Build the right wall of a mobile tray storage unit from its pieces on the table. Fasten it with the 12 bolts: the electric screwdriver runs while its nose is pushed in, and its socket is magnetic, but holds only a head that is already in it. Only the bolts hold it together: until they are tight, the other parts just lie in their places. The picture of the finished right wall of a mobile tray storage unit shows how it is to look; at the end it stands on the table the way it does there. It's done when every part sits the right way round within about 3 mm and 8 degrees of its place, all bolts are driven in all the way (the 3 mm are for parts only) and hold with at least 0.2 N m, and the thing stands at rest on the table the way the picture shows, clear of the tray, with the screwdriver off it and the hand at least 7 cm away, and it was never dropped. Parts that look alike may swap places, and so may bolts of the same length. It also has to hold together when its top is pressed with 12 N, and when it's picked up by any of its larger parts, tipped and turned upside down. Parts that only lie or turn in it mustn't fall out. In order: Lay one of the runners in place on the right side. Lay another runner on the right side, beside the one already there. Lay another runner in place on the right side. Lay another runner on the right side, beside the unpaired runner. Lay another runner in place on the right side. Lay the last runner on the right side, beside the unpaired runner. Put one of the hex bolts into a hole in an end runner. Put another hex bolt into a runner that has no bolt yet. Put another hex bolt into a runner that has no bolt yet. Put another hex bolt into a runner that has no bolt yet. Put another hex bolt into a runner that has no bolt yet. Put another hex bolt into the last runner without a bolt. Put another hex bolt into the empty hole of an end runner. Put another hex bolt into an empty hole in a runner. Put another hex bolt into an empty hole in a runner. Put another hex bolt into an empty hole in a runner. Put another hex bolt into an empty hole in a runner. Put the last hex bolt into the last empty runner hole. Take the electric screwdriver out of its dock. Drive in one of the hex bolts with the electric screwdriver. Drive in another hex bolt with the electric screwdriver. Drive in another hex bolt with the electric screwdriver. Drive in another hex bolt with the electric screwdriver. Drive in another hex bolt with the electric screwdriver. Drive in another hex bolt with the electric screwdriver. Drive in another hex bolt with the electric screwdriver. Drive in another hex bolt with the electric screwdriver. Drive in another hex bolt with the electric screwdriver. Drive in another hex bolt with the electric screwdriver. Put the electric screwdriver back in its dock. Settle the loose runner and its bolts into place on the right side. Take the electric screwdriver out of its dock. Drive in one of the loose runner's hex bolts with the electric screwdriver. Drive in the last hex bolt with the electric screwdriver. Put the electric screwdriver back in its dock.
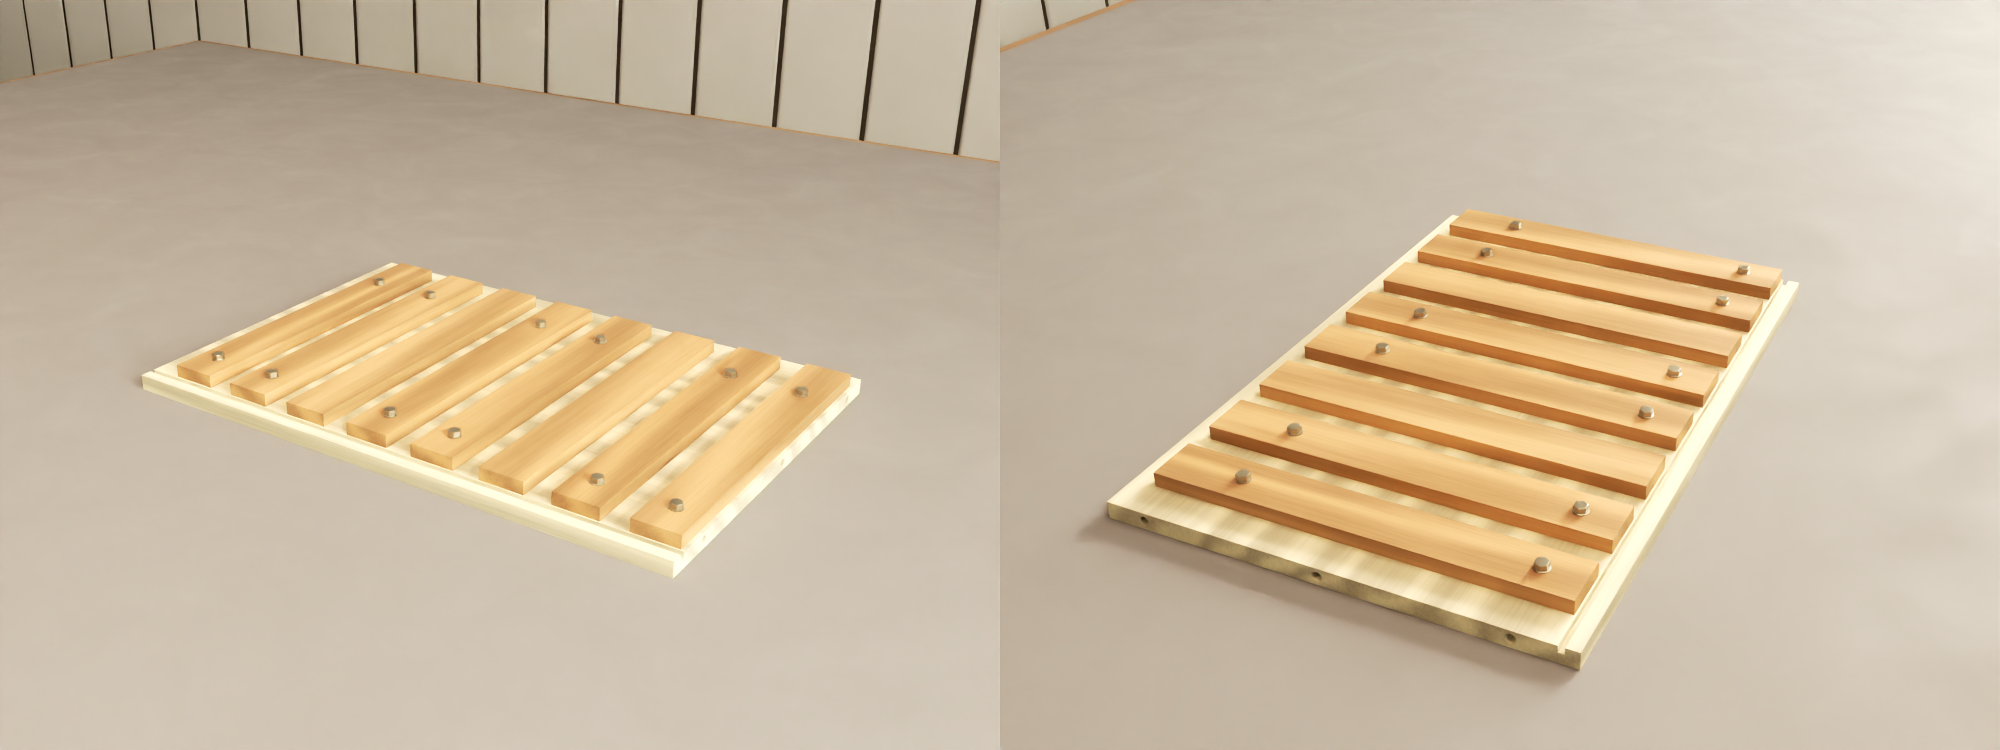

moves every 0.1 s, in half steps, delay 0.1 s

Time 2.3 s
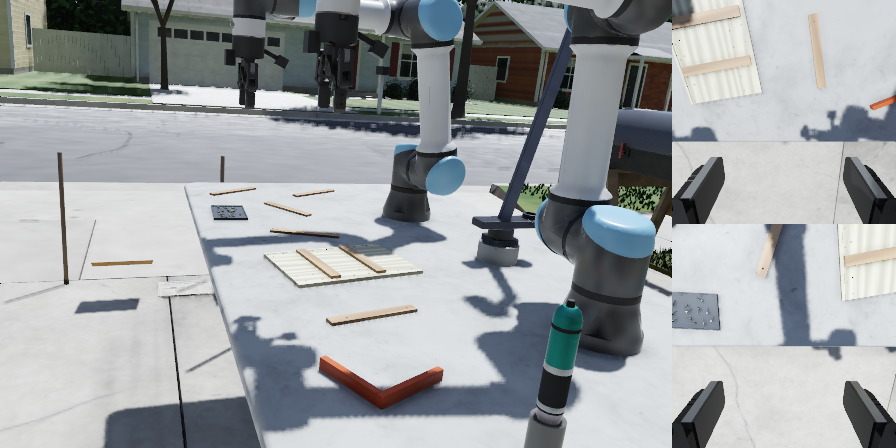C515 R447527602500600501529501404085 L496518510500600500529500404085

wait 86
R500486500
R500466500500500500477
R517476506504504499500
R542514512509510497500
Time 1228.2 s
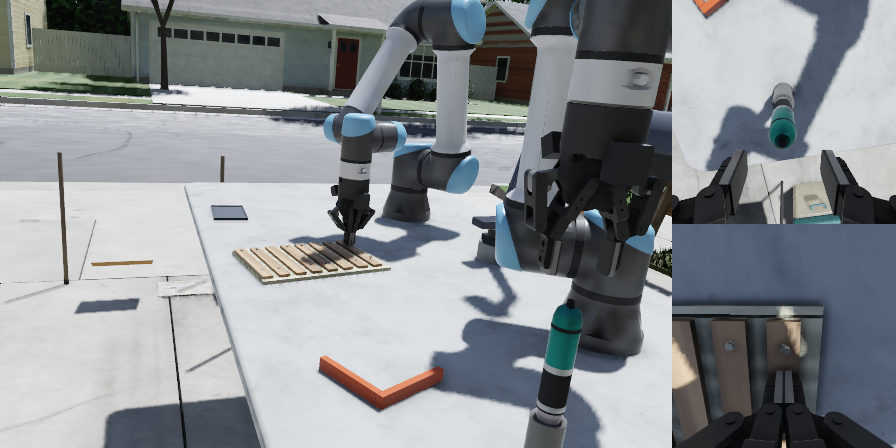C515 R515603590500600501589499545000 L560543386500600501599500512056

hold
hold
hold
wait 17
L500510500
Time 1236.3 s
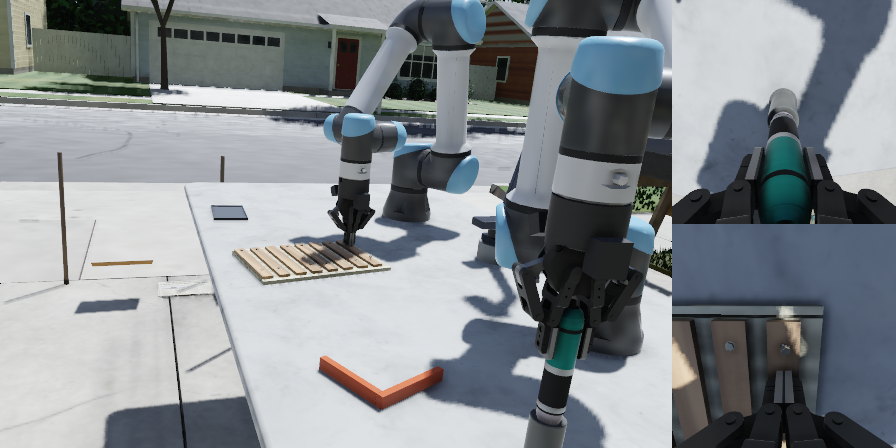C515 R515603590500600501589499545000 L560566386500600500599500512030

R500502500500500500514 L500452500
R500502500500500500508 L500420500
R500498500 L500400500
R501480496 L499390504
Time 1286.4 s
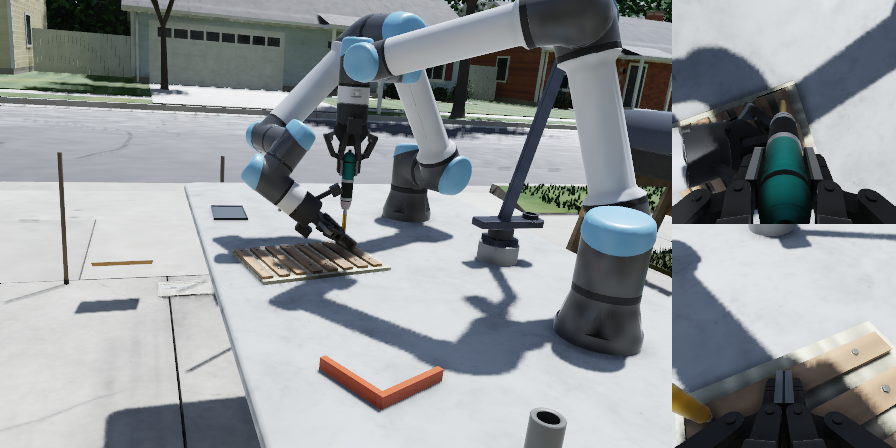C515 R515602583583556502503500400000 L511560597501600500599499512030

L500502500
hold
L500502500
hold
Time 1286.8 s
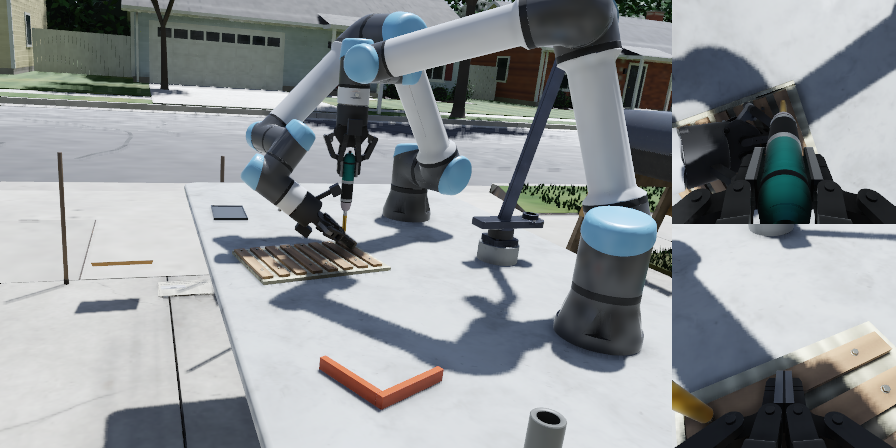C515 R515602583583556502503500400000 L511561597501600500599499512030

L498500499
L498502499
L500502500
hold
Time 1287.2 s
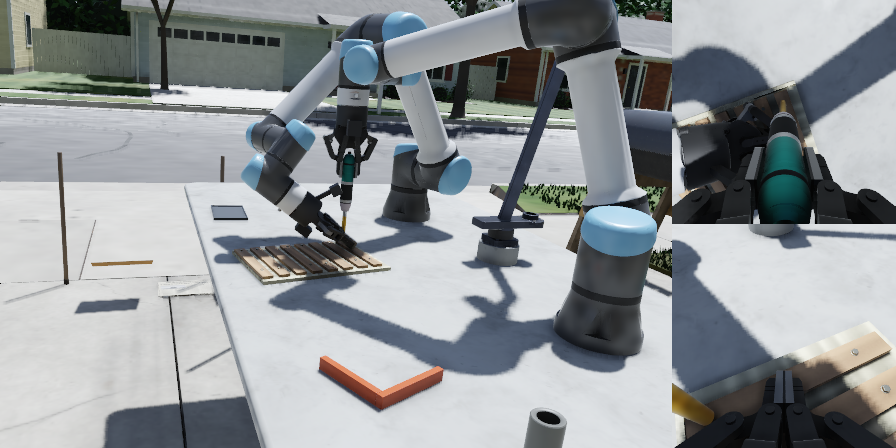C515 R515602583583556502503500400000 L511561596501600500599499512030

hold
L500500500
hold
hold
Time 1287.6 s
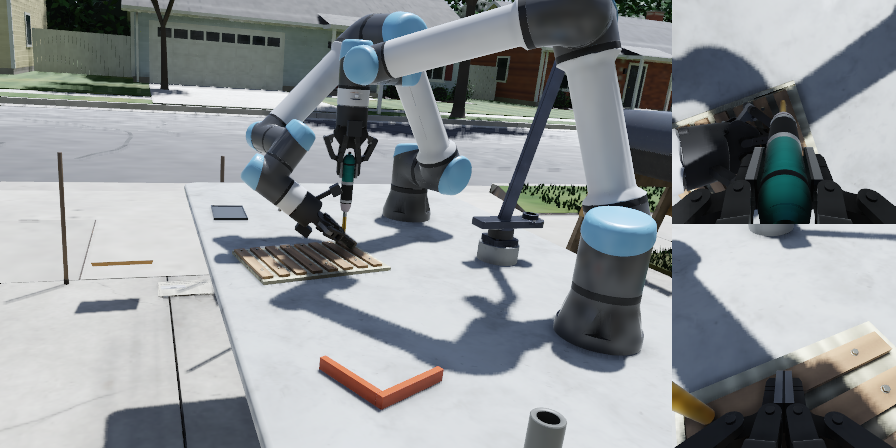C515 R515602583583556502503500400000 L511561596501600500599499512030

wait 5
L500502500
L500508500
L500510500
L500510500
L500510500
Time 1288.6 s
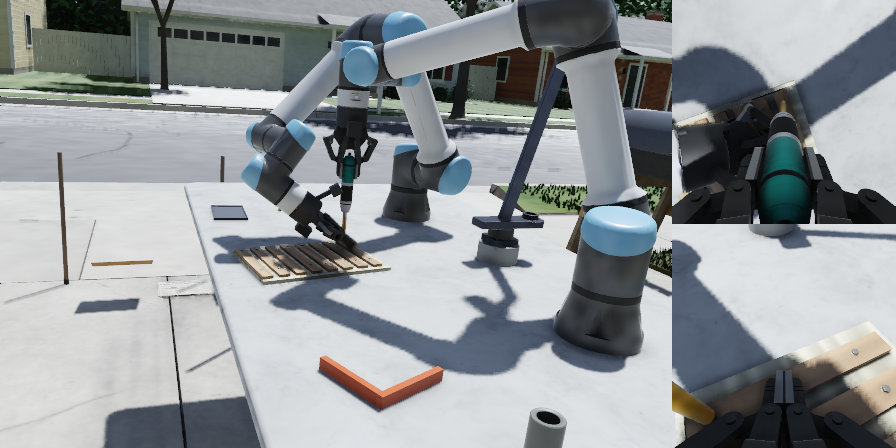C515 R515602583583556502503500400000 L511562596501600500599499512030

L500510500
L500508500
L500510500
L500512500
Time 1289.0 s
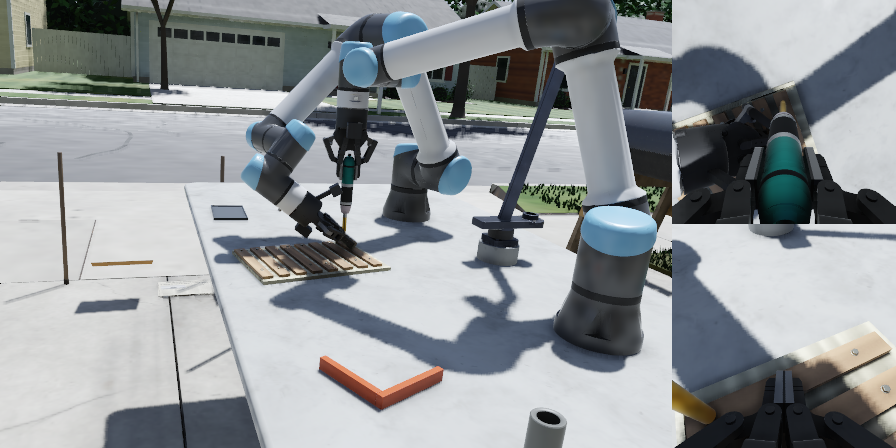C515 R515602583583556502503500400000 L511563597502600500599498512030

hold
hold
L501512498
hold
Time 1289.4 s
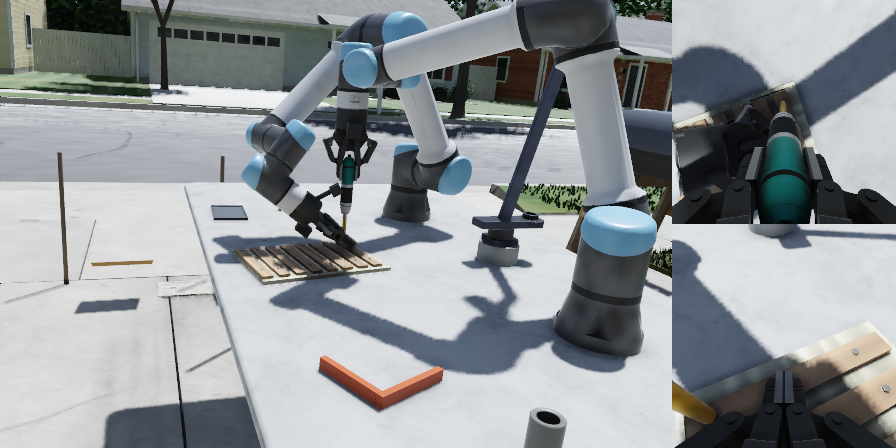C515 R515602583583556502503500400000 L511563597502600500599498512030

hold
L500512500
hold
hold
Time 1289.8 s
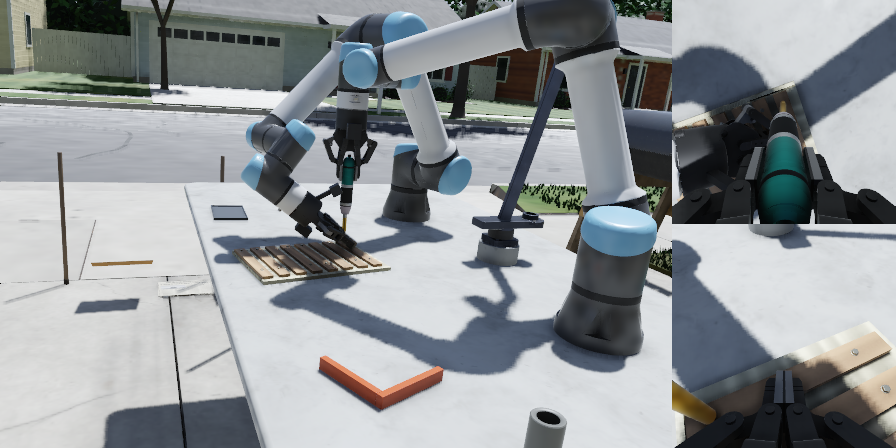C515 R515602583583556502503500400000 L511563596502600500599498512030

hold
L500512500
hold
hold
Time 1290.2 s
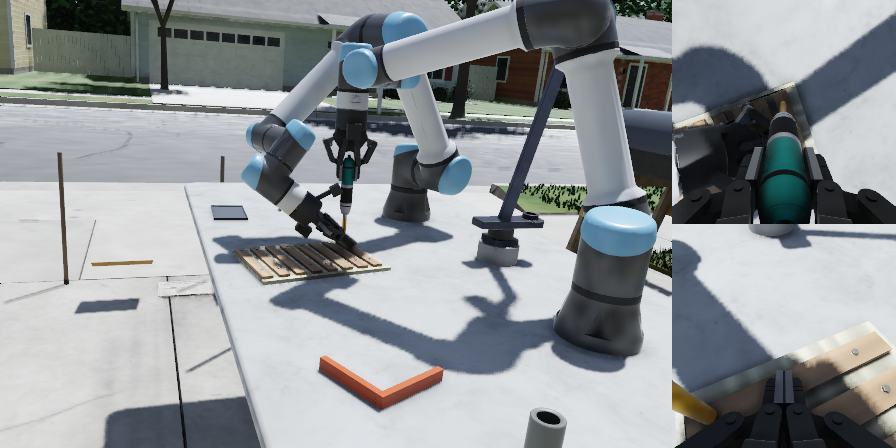C515 R515602583583556502503500400000 L511563597502600500599498512030

L501512498
hold
L500512500
L500512500
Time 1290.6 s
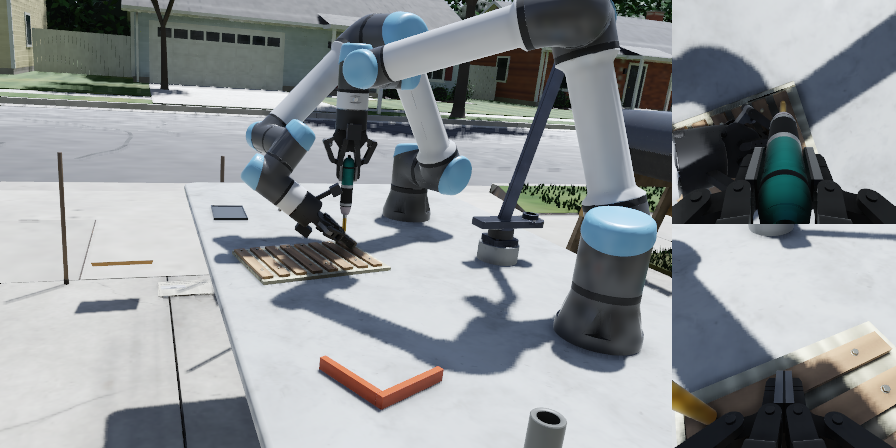C515 R515602583583556502503500400000 L511563596502600500599498512030

hold
hold
L500514500
hold
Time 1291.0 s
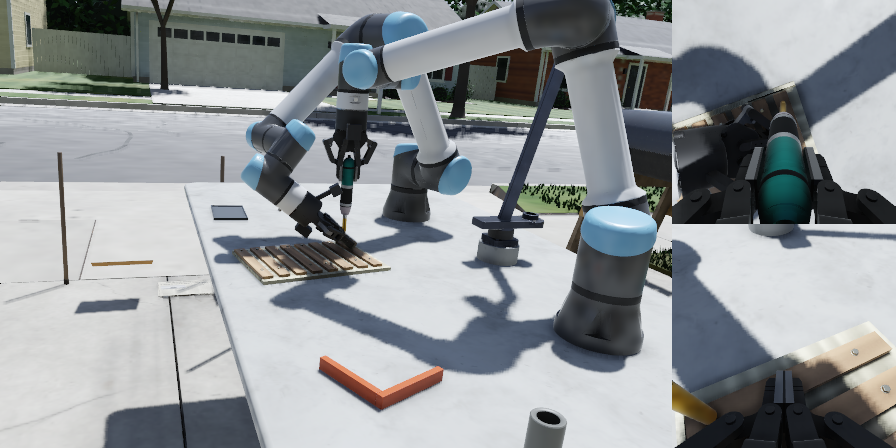C515 R515602583583556502503500400000 L511564596502600500599498512030

hold
L501512498
hold
hold
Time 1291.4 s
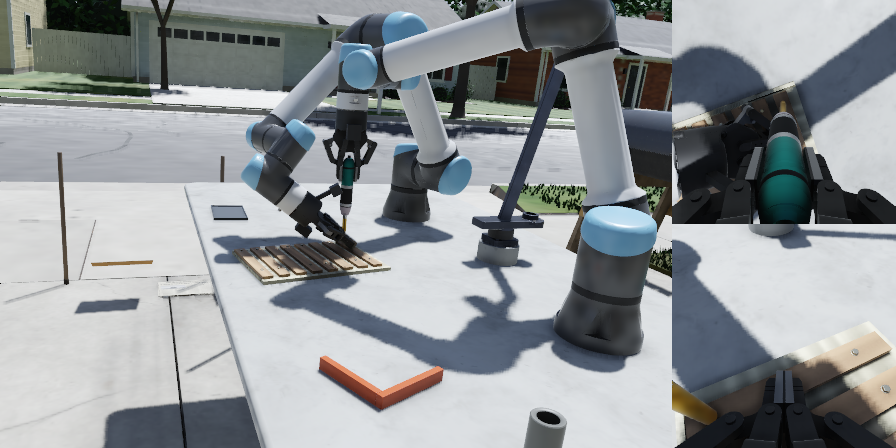C515 R515602583583556502503500400000 L511564596502600500599498512030

L500512500
hold
hold
L500512500
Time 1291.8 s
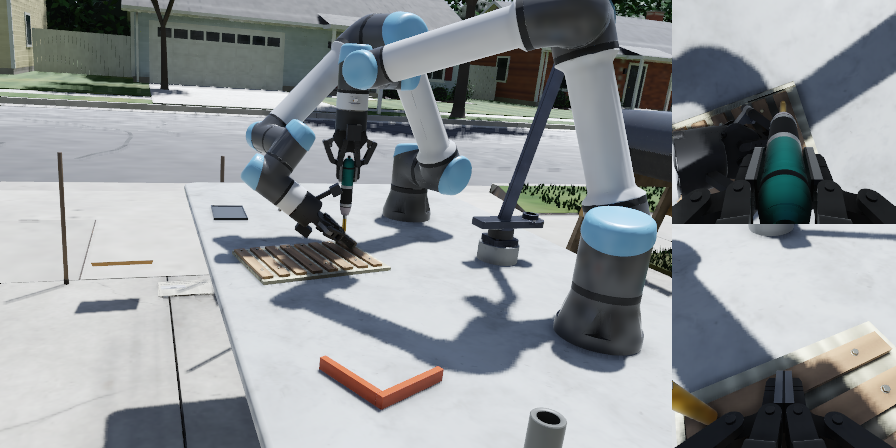C515 R515602583583556502503500400000 L511564596502600500599498512030

L500514500
hold
L501512498
hold
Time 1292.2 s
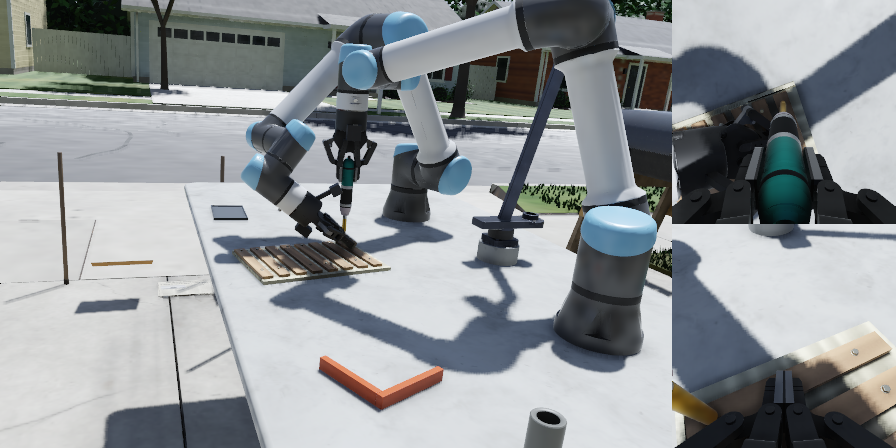C515 R515602583583556502503500400000 L511564597502600500599498512030

hold
hold
hold
hold
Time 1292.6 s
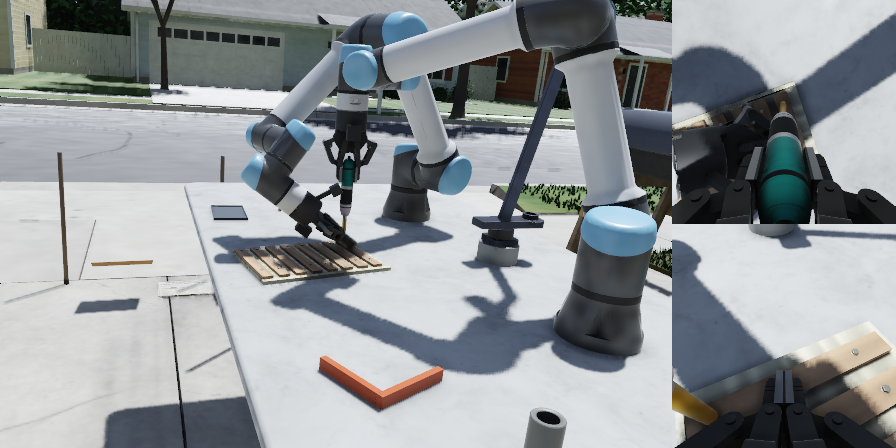C515 R515602583583556502503500400000 L511564596502600500599498512030

hold
hold
L500512500
hold
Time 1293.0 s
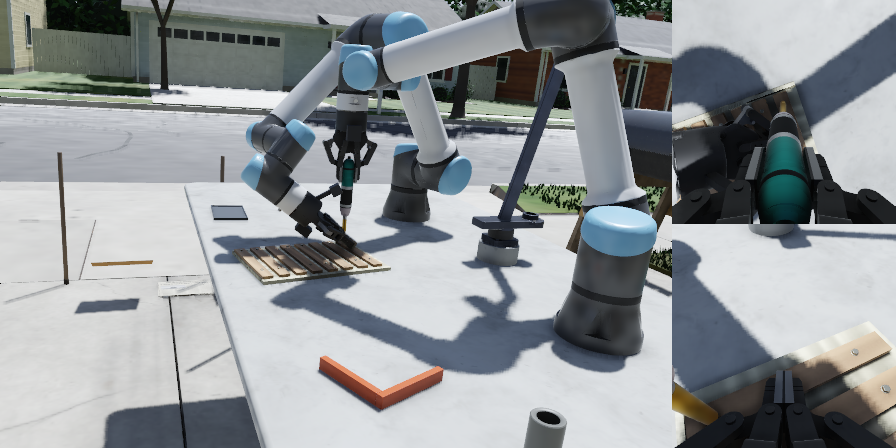C515 R515602583583556502503500400000 L511564596502600500599498512030

hold
hold
hold
L500512500500502500500
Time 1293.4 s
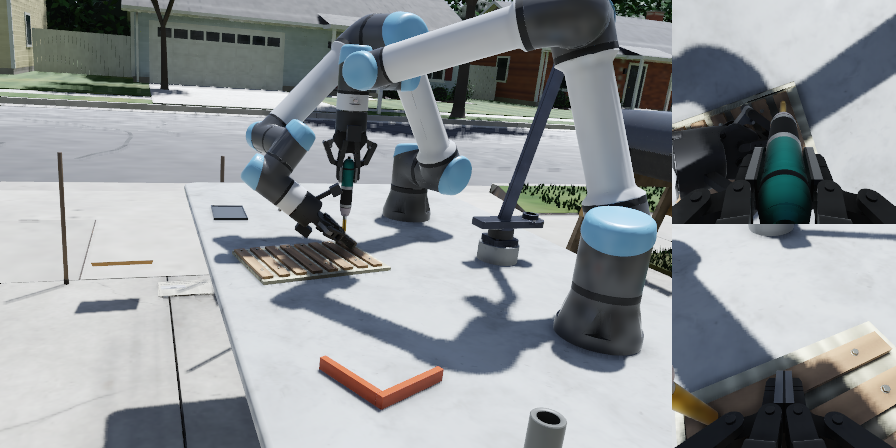C515 R515602583583556502503500400000 L511564596502600500599498513030

hold
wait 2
L501514498
hold
hold
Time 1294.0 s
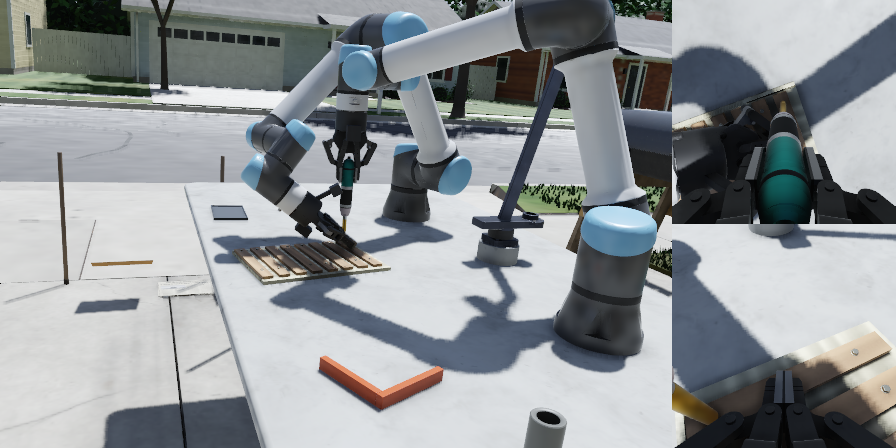C515 R515602583583556502503500400000 L511564597502600500599498512030

hold
hold
hold
hold
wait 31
